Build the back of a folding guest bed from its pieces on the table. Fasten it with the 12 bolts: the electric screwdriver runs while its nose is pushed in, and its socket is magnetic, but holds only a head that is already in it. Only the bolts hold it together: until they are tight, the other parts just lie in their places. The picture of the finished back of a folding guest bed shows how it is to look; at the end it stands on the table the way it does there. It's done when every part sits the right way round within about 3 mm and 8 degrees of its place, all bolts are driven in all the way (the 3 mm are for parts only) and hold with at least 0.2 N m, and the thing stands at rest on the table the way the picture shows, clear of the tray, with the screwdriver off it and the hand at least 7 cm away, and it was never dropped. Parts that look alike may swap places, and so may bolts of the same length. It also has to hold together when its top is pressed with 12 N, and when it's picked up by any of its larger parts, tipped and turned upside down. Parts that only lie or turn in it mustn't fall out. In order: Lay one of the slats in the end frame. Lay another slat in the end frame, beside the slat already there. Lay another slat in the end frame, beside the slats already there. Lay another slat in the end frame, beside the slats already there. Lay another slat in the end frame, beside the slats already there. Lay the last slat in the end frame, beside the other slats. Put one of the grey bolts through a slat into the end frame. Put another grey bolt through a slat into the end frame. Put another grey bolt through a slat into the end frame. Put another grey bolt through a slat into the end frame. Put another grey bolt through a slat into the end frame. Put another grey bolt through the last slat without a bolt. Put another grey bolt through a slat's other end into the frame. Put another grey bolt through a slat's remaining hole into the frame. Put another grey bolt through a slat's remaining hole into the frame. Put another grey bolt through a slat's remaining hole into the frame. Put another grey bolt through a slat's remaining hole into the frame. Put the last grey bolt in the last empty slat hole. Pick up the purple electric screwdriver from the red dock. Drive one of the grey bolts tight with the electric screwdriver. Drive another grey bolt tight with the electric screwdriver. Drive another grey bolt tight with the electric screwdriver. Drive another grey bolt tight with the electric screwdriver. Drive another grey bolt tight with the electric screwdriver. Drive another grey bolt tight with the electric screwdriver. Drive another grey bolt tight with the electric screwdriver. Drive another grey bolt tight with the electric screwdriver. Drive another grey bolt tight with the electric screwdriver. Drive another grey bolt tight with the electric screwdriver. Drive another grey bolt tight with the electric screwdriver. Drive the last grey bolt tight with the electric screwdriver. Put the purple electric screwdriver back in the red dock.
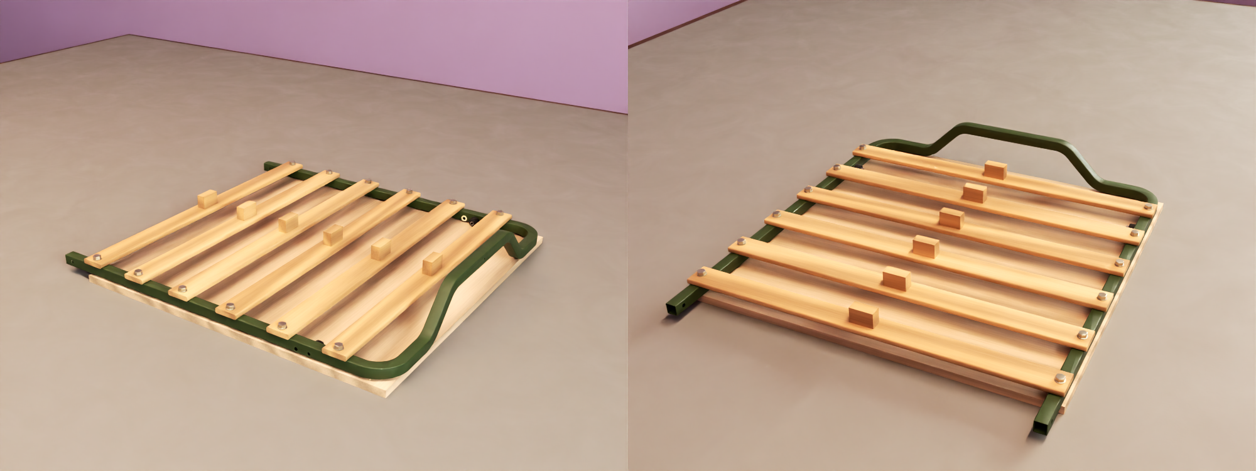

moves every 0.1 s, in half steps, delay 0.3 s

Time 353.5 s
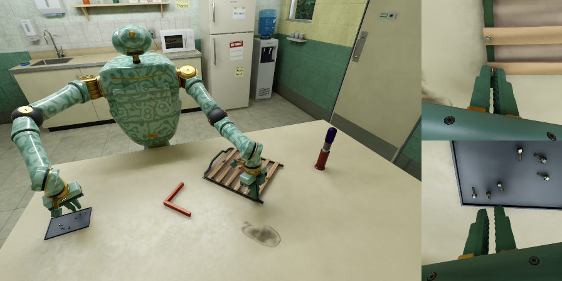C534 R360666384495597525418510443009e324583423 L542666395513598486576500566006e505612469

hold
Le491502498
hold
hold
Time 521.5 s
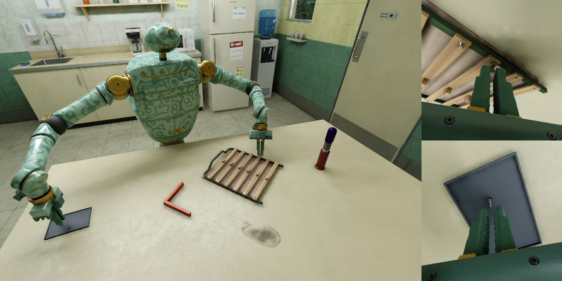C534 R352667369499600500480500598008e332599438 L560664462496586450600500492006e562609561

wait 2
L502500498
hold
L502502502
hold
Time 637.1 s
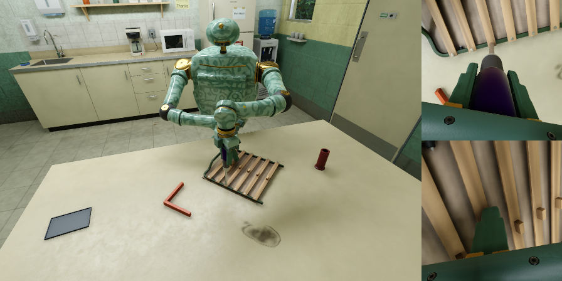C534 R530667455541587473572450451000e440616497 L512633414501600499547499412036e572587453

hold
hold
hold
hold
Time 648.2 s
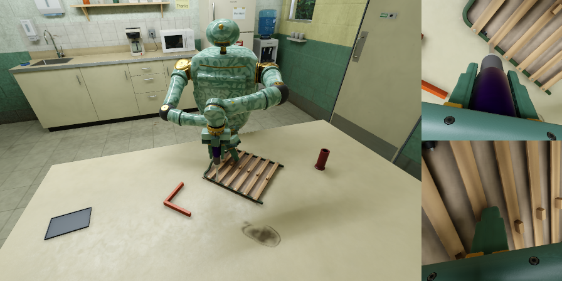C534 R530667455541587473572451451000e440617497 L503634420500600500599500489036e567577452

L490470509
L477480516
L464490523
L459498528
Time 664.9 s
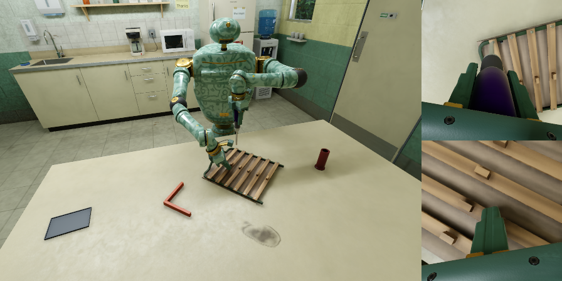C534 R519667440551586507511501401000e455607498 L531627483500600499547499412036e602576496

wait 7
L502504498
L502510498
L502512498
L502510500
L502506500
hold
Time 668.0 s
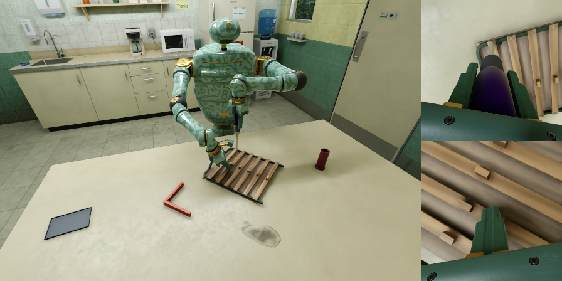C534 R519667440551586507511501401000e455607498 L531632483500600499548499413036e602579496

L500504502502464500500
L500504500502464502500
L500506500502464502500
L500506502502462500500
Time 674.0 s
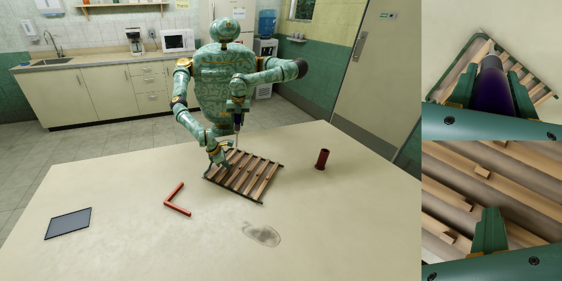C534 R519667440551586507511501401000e455607498 L532629482500600500599500488036e601564497

L532510478500498500500
L518512488
L507508494500500500500
hold
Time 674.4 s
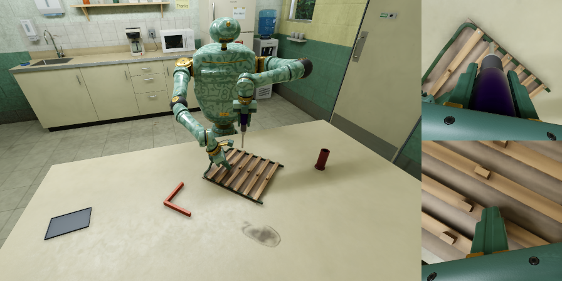C534 R519667440551586507511501401000e455606498 L540629477500600500599500489036e608566499

hold
hold
hold
hold
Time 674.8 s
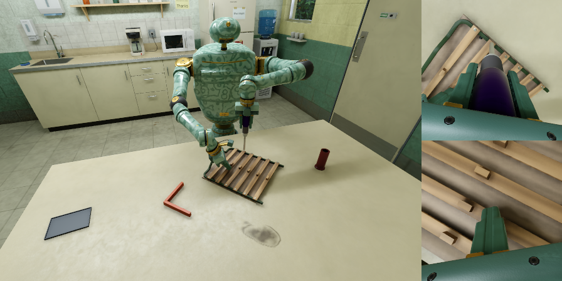C534 R519667440551586507511501401000e455606498 L541631476500600500599500489036e608567499

hold
hold
hold
hold
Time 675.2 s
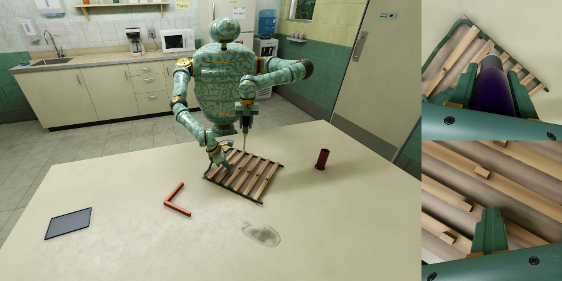C534 R519667440551586507511501401000e455606498 L541631476500600500599500489036e608567499

L500502498
L500506498
L500508498
L500508500
L502508500
L502506500500504500500
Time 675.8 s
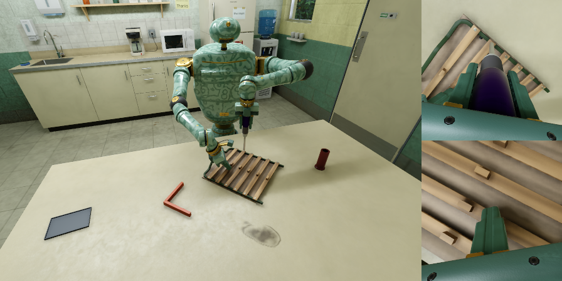C534 R519667440551586507511501401000e455606498 L540631476500600500599500489036e608567499

L502506500500518500500
L502506500500532500500
L502504500502536500500
L500504500500536500500
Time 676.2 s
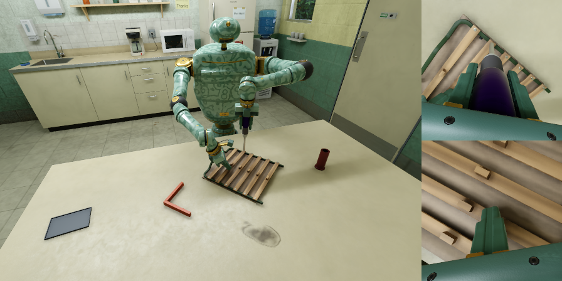C534 R519667440551586507511501401000e455606498 L540632476500600499599500486036e608568499

L500506500500536498500
L500506500500536500500
L502504500502538500500
L502504500500538500500
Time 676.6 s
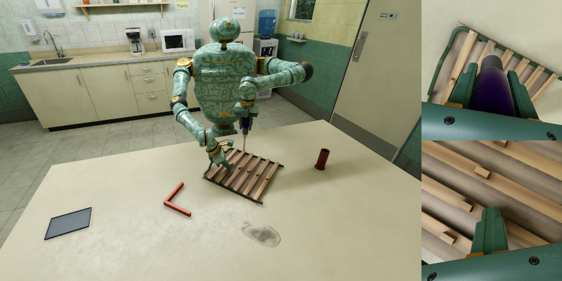C534 R519667440551586507511501401000e455606498 L541632476500600499592500460036e609571499

L502506500500536500500
L500506500500536500500
L500506500502536498500
L500506500502536498500
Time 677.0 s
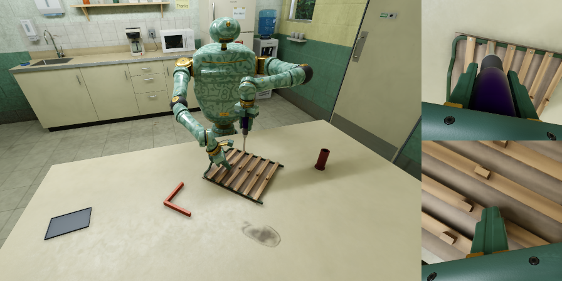C534 R519667440551586507511501401000e455607498 L541632476500600500577500436036e609573499

L502506500500538500500
L502506500500532500500
L502506500500518500500
hold
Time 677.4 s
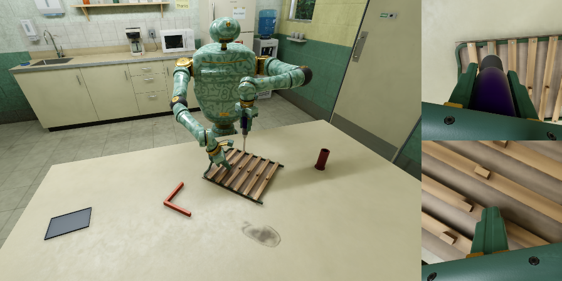C534 R519667440551586507511501401000e455607498 L540633476501600500557499418036e609575499

hold
hold
hold
hold
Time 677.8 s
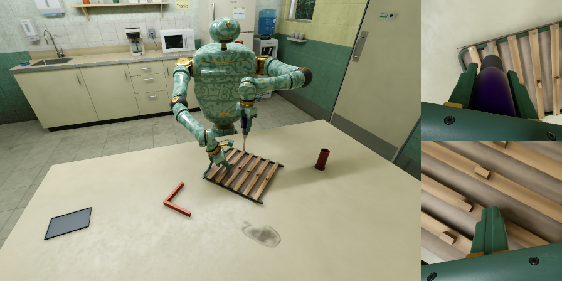C534 R519667440551586507511501401000e455606498 L541633476500600500547499412036e609576499

hold
hold
L500506498
hold
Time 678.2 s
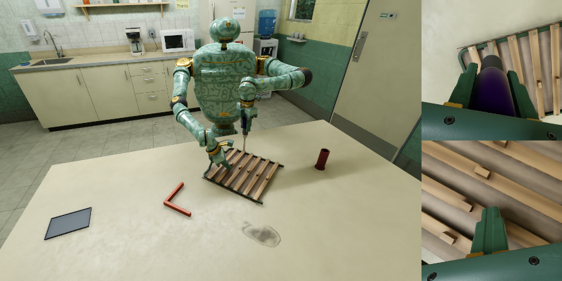C534 R519667440551586507511501401000e455606498 L541633476500600500547500412036e609576499

hold
hold
L502506500
hold
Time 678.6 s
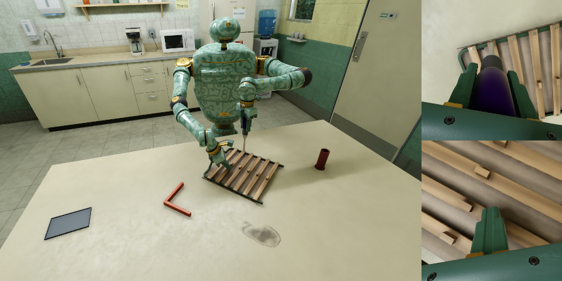C534 R519667440551586507511501401000e455606498 L541633476501600500547500412036e609576499

hold
hold
hold
hold
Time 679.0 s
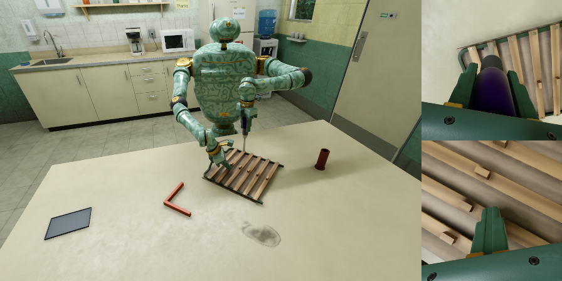C534 R519667440551586507511501401000e455606498 L541633476500600500547500412036e609576499

hold
L500506500
hold
hold
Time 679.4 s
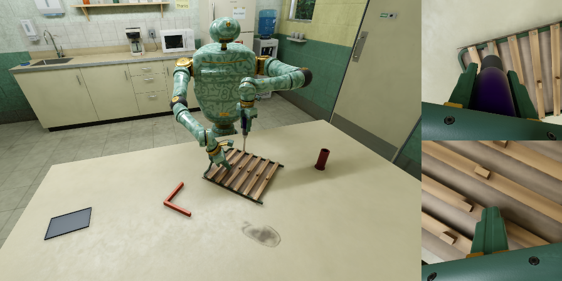C534 R519667440551586507511501401000e455606498 L541633476500600500547500412036e609576499

hold
hold
hold
hold
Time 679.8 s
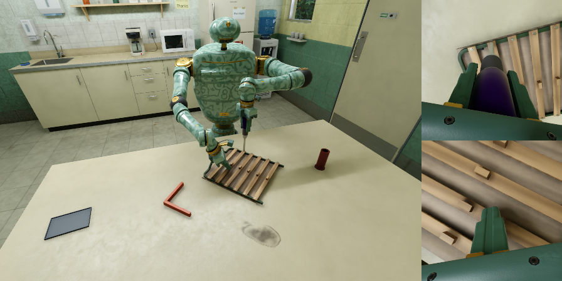C534 R519667440551586507511501401000e455606498 L541633476500600500547499412036e609576499

hold
L502506500
hold
hold
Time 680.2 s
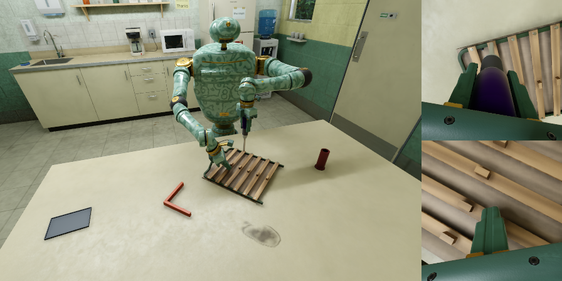C534 R519667440551586507511501401000e455607498 L541633476500600500547499412036e609576499

L500506498
hold
L500506500
hold
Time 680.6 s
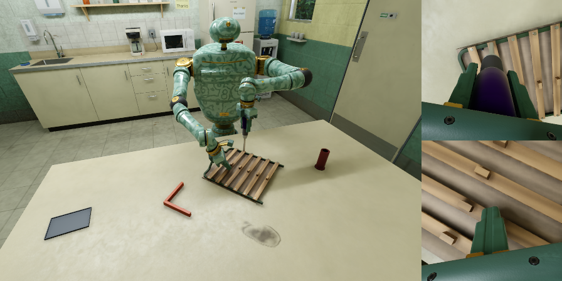C534 R519667440551586507511501401000e455607498 L541633476500600500547500412036e609577499

R500512502 L502506500
hold
hold
L500506500
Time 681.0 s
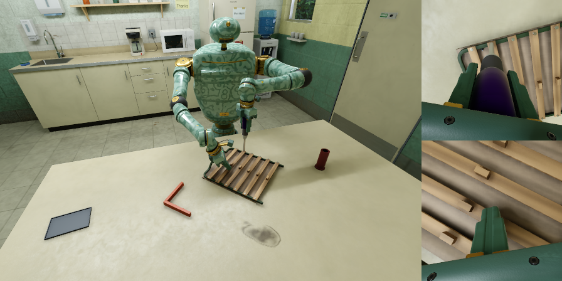C534 R519667440551586506511501401000e455607498 L541634476500600500547499412036e609577499

hold
hold
hold
hold
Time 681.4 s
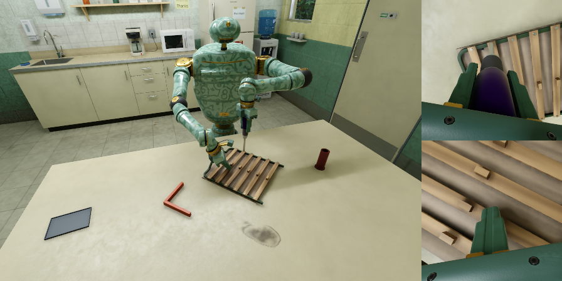C534 R519667440551586506511501401000e455607498 L541634476500600500547500412036e609577499

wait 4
Le496470501
hold
L500506500
hold
hold
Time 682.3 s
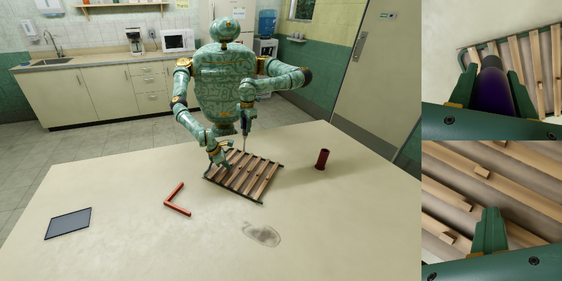C534 R519667440551586506511501401000e456606498 L541634476500600500547500412036e609573499

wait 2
L502500500
L502494500
L502486500
L502478498
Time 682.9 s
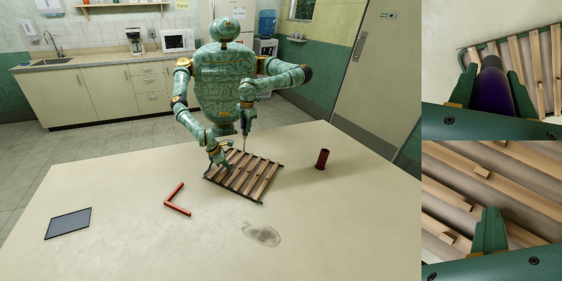C534 R519667440551586506511501401000e456606498 L541634476500600500547499412036e609572499

L509472494
L518478488
L534490478
L545500473
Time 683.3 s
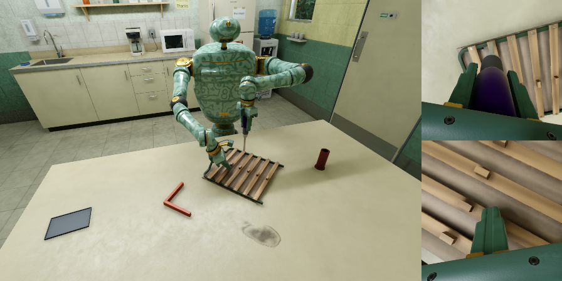C534 R519667440551586506511501401000e456606498 L541630476500600499547499411036e609570499

L540506479
L526510486
L510510491
L502504498
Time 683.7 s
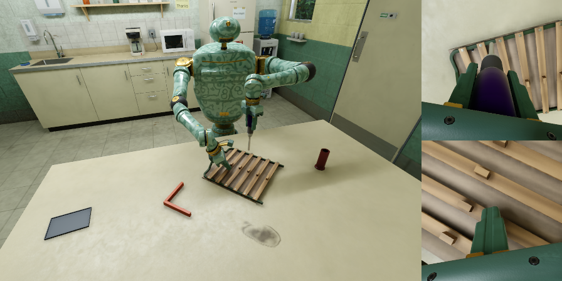C534 R519667440551586506511501401000e456606498 L549629471500600500547500412036e615571502

L498500500
hold
hold
hold
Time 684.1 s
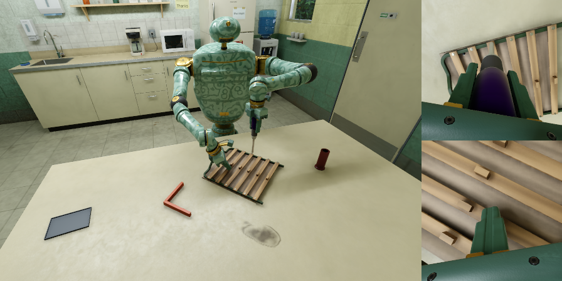C534 R519667440551586506511501401000e456606498 L551631470501600500547499412036e615572502

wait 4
L500500500
L500502498
L500504498
L500506498
L500508500
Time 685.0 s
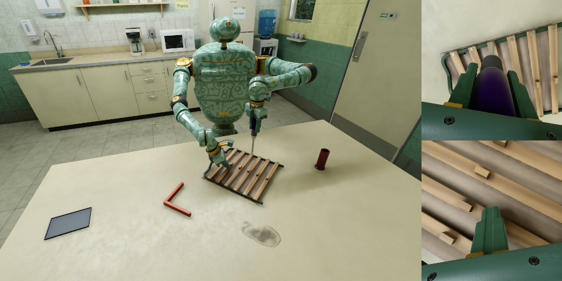C534 R519667440551586506511501401000e456606498 L551631470501600500547499412036e615572502

hold
L500506500502492500500
L500506500502478500500
L500506502502466500500
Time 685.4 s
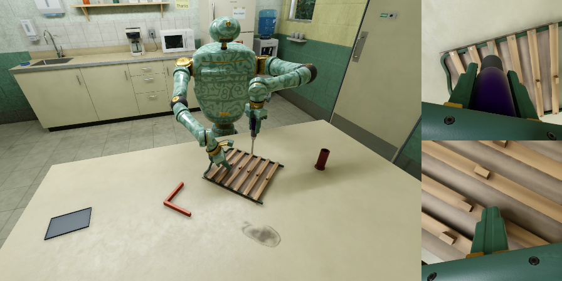C534 R519667440551586506511501401000e456606498 L551632470500600499547499412036e615573502

L502506502502464500500
L502504500502464500500
L502504500502464498500
L502506500502462498500
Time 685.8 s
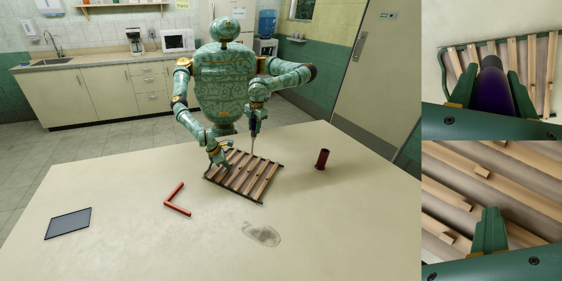C534 R519667440551586506511501401000e456606498 L550632470500600499562499422036e615571502

L502506502502462498500
L502506502502464498500
L502506502502464498500
L502506500502464498500
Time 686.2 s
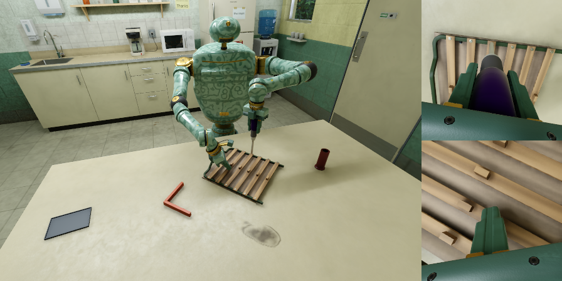C534 R519667440551586506511501401000e456606498 L550632470500600500581500442036e614569502

L502506500502464498500
L502508502502464500500
L502506502502464500500
L502506500502470498500
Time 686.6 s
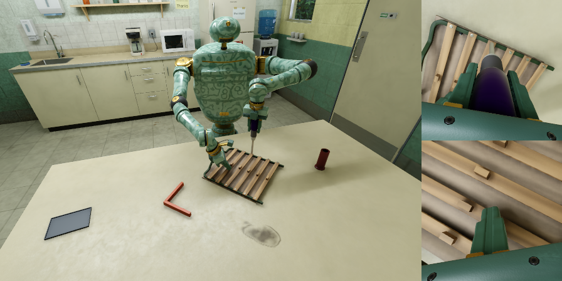C534 R519667440551586506511501401000e456606498 L550633470500600500594500466036e614567502

hold
hold
L502506502
hold
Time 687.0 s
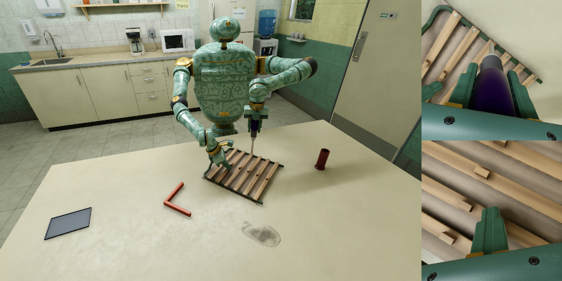C534 R519667440551586506511501401000e456606498 L550633469499600500599501489036e614565502

hold
L500506500
L498506500
L498508500
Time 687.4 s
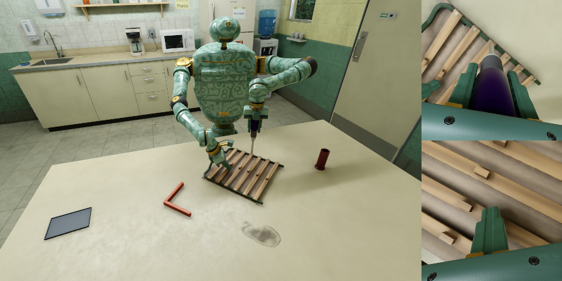C534 R519667440551586506511501401000e456606498 L550633470499600499599500489036e614565502

hold
hold
hold
hold
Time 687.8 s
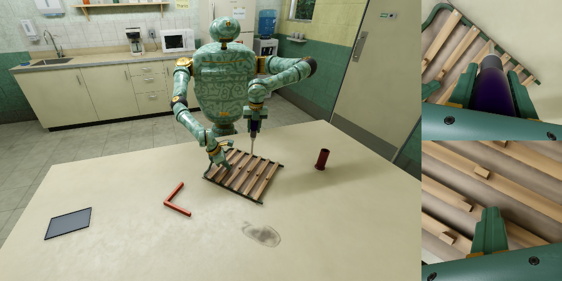C534 R519667440551586506511501401000e456606498 L550633470501600500599499489036e613565502

hold
L500508500
hold
hold
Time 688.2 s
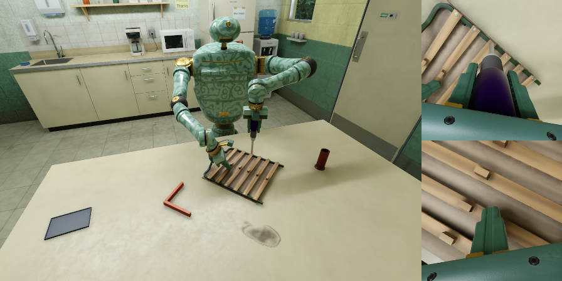C534 R519667440551586506511501401000e456606498 L550633470501600500599499489036e613565502

hold
hold
hold
L502508500
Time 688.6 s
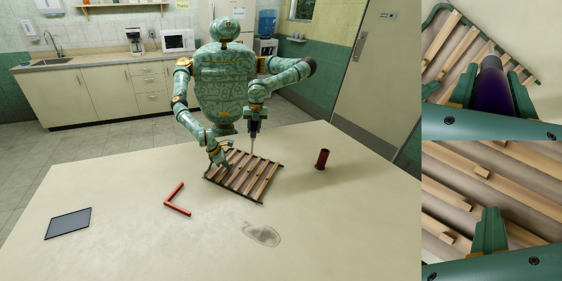C534 R519667440551586506511501401000e456606498 L550633469501600500599499489036e613565501

hold
hold
hold
hold
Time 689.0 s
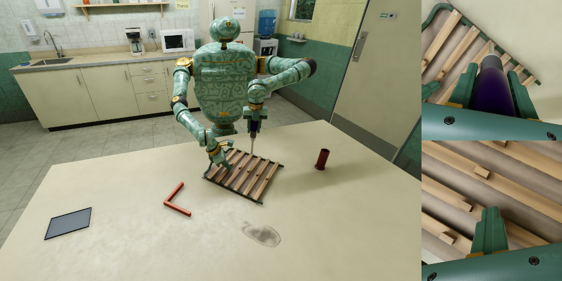C534 R519667440551586506511501401000e456606498 L550634469500600500599500489036e613565502

hold
hold
hold
L500508502
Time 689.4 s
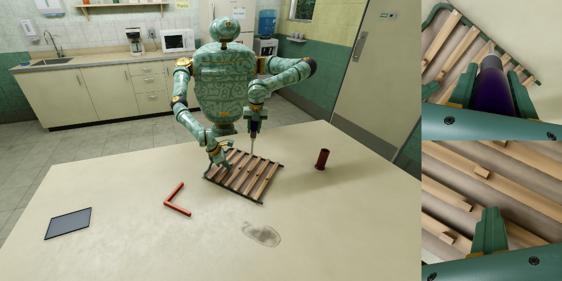C534 R519667440551586506511501401000e456606498 L550634469500600500599500489036e613565502

hold
hold
hold
hold
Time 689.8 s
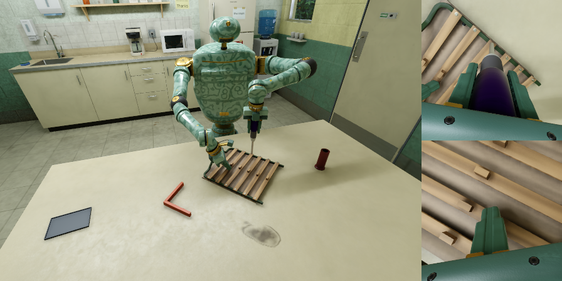C534 R519667440551586506511501401000e456606498 L550634470500600500599500490036e613565502

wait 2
Le498492498
hold
L500506500
hold
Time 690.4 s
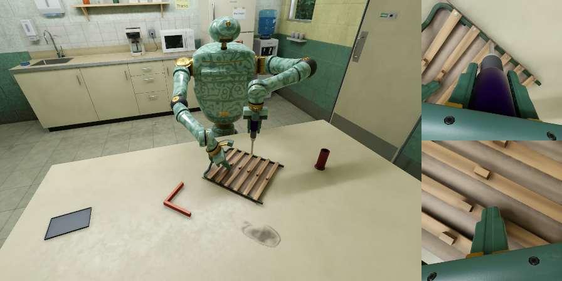C534 R519667440551586506511501401000e455607498 L550634470500600499599500489036e613564502

hold
hold
L500502502
L500496502
